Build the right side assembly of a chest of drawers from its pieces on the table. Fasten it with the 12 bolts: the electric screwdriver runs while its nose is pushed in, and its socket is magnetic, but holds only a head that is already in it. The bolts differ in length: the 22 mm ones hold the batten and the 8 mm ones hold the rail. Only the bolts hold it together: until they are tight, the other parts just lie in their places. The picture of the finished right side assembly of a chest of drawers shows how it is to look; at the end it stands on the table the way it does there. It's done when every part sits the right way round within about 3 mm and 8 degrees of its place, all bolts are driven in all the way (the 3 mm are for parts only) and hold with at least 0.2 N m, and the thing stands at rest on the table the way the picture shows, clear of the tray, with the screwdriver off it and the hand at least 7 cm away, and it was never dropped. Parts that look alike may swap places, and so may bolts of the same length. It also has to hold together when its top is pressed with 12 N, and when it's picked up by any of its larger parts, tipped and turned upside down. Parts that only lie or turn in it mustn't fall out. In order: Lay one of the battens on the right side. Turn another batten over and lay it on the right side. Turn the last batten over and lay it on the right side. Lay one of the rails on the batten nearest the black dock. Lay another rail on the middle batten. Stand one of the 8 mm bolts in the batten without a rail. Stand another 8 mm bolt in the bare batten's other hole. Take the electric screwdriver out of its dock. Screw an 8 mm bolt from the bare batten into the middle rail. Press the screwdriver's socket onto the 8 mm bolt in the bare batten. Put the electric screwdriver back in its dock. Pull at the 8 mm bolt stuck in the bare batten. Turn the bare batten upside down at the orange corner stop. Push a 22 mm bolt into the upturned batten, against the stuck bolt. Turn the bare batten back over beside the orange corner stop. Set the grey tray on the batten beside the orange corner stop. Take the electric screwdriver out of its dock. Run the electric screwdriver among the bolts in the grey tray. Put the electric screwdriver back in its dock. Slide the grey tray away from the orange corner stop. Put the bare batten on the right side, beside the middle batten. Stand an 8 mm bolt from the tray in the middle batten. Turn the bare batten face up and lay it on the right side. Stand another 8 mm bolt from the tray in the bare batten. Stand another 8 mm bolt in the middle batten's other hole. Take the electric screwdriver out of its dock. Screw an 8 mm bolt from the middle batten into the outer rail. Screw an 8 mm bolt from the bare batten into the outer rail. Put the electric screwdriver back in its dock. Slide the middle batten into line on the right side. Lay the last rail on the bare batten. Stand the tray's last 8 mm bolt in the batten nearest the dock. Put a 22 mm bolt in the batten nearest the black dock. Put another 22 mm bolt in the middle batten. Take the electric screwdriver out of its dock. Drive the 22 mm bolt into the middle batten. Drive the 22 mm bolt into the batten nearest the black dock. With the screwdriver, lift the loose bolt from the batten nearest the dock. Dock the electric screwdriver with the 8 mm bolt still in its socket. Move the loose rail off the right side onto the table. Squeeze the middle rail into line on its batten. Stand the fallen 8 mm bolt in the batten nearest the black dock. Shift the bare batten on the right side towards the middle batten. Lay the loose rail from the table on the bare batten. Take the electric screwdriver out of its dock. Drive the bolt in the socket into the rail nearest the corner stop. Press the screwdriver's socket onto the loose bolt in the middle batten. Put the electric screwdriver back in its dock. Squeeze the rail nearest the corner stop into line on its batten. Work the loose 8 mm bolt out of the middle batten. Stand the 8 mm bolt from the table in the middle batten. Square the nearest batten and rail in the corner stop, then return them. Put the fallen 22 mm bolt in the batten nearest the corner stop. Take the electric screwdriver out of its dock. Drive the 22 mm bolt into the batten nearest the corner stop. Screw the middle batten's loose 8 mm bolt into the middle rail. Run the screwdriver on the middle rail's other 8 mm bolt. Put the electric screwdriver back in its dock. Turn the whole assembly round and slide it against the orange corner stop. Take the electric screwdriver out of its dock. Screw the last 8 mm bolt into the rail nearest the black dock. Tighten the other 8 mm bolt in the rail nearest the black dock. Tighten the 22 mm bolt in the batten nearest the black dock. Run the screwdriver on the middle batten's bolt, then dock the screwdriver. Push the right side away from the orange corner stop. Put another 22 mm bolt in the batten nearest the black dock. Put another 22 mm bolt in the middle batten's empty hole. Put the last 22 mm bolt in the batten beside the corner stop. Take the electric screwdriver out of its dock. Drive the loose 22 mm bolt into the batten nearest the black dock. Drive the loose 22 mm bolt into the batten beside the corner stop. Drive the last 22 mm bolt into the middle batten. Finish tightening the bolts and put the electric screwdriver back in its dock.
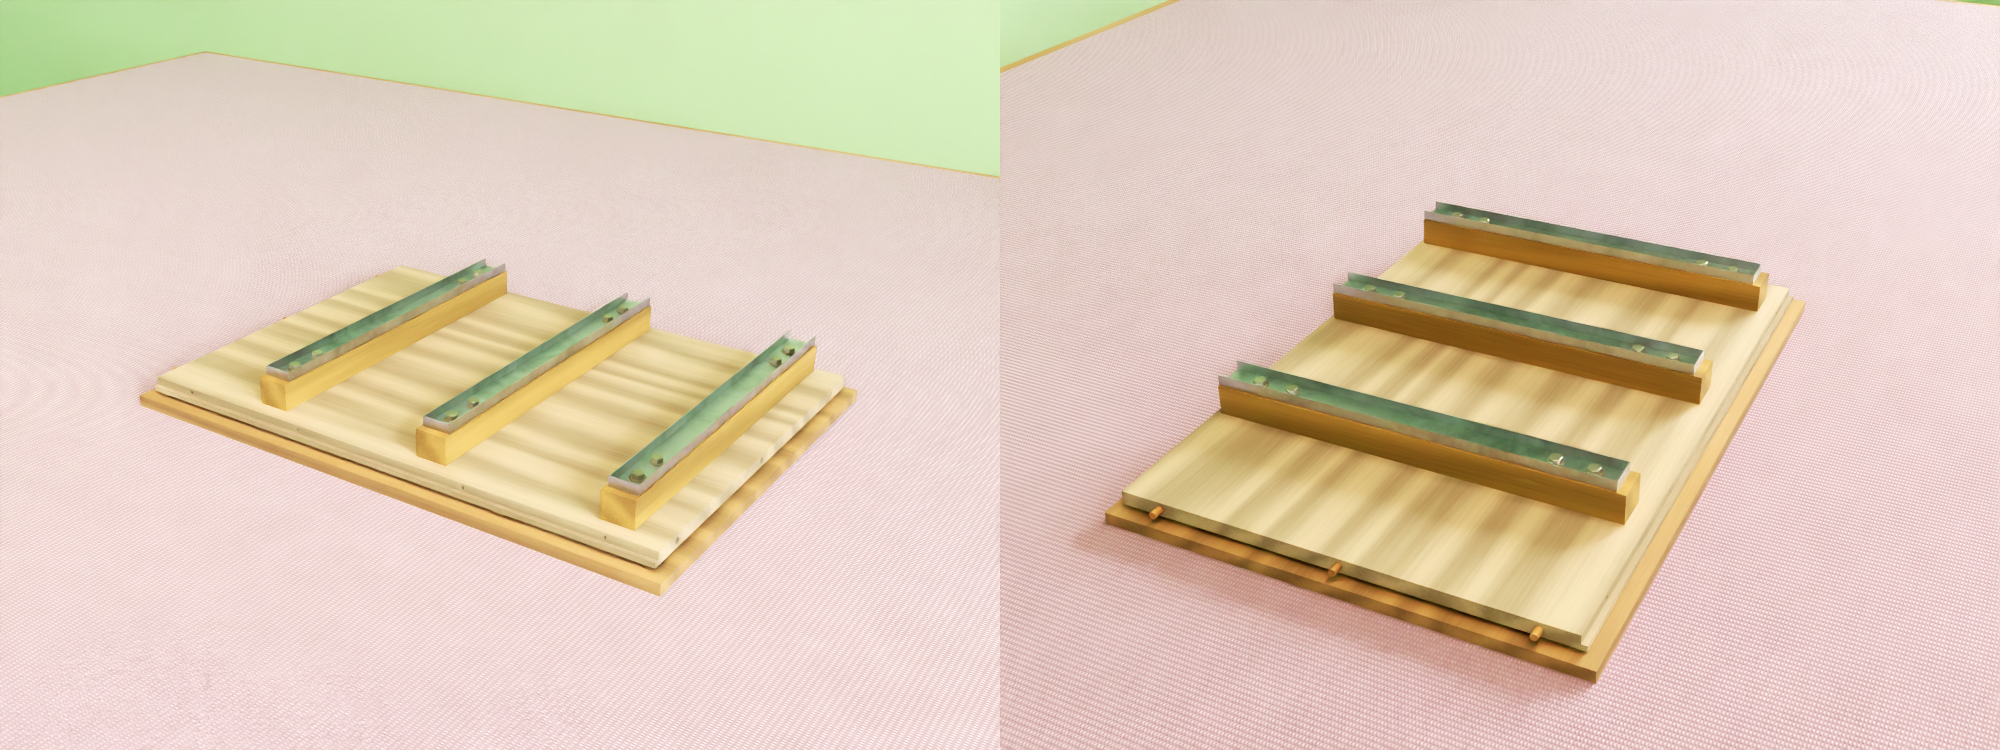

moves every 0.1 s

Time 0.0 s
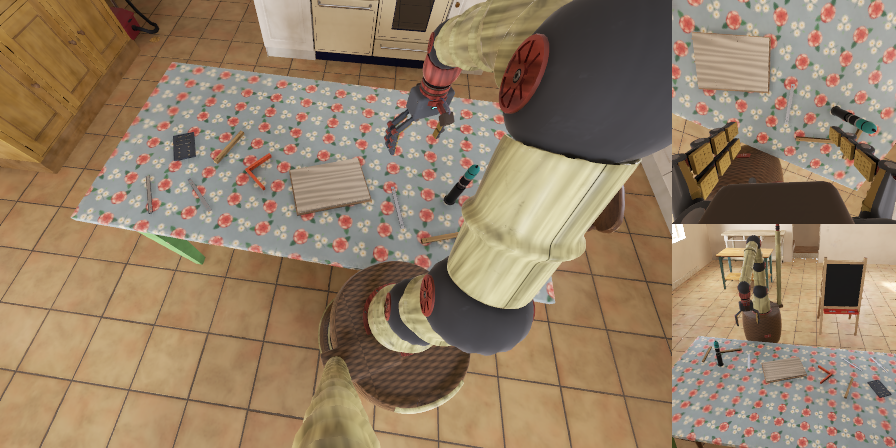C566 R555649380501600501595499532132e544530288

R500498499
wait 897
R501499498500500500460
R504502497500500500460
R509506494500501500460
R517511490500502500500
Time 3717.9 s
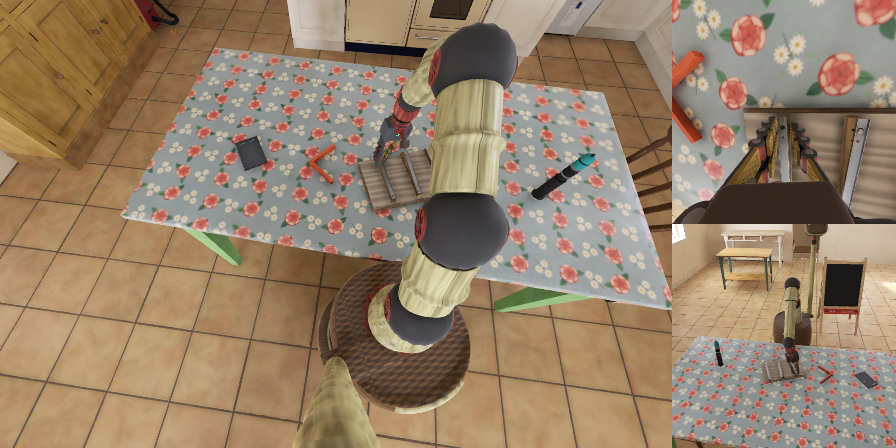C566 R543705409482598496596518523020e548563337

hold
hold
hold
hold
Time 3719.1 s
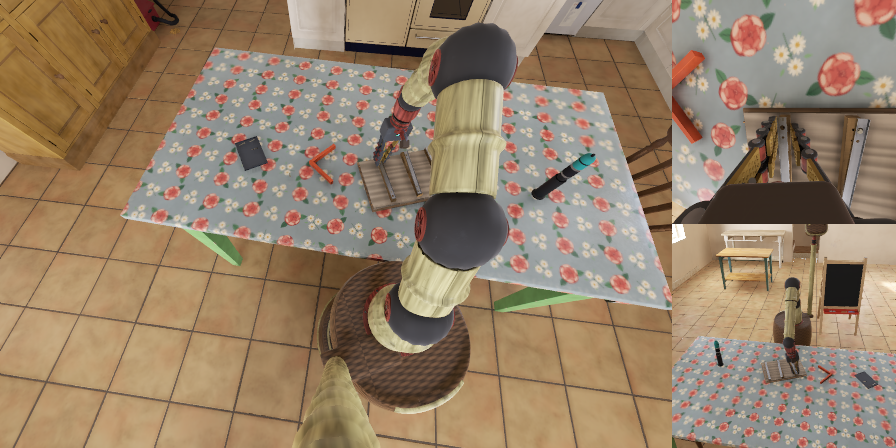C566 R543705409482598496596518523020e548563337

hold
hold
hold
hold
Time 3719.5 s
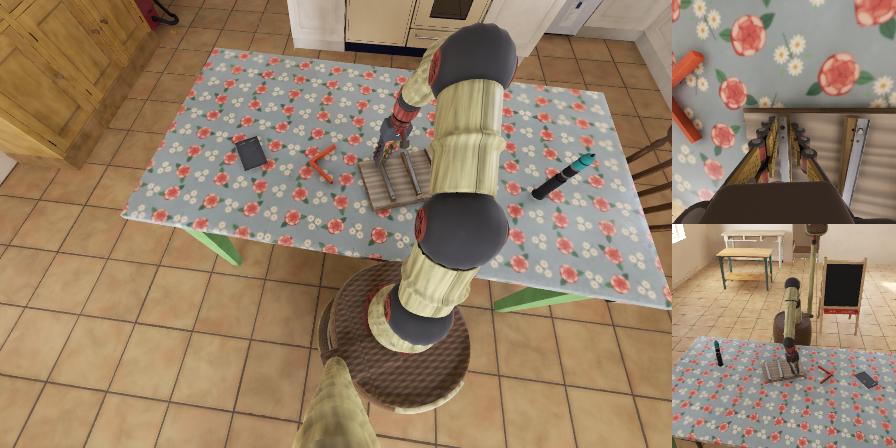C566 R543705409482598496596518523020e548563337

hold
hold
hold
hold
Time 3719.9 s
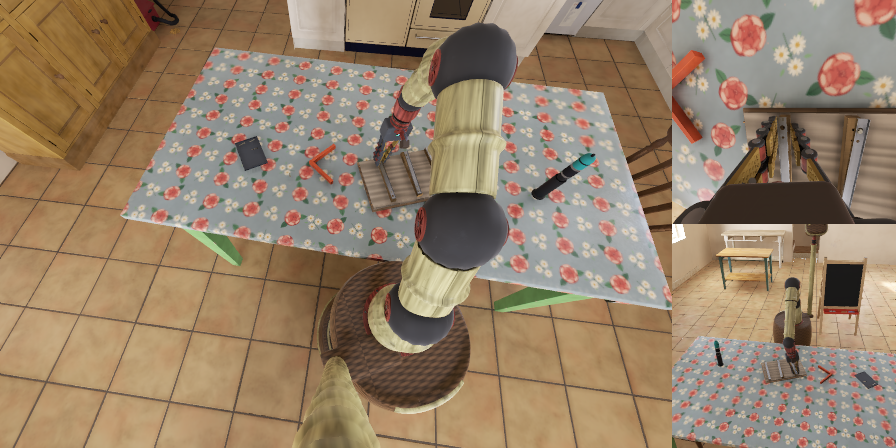C566 R543705409482598496596518523020e548563337

hold
hold
hold
hold
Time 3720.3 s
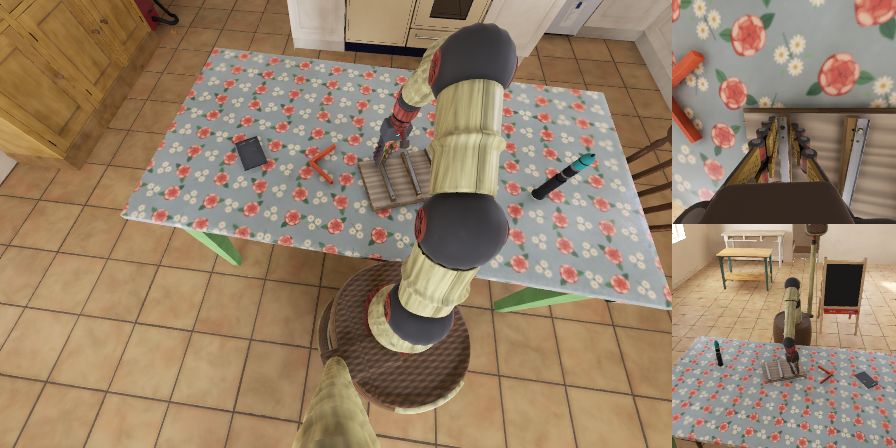C566 R543705409482598496596518523020e548563337

hold
hold
hold
hold
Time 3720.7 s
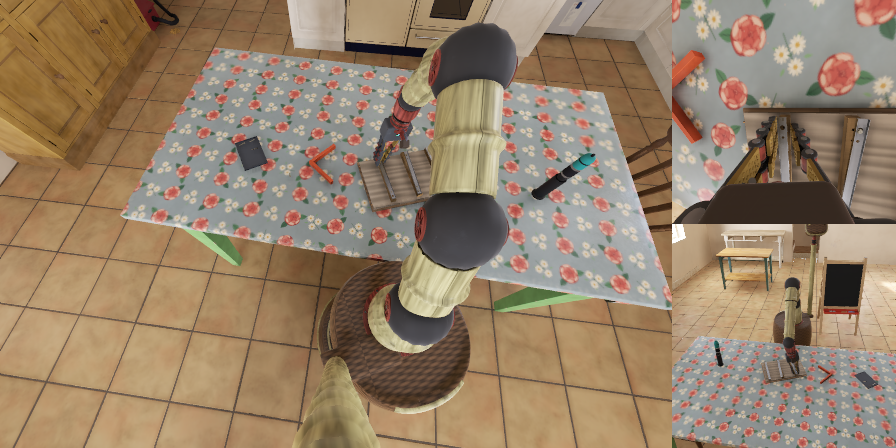C566 R543705409482598496596518523020e548563337

hold
hold
hold
hold
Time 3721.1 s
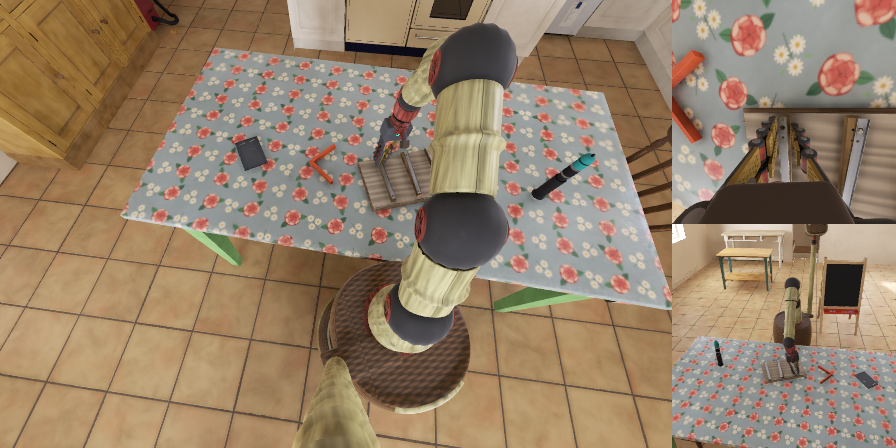C566 R543705409482598496596518523020e548563337

hold
hold
hold
hold
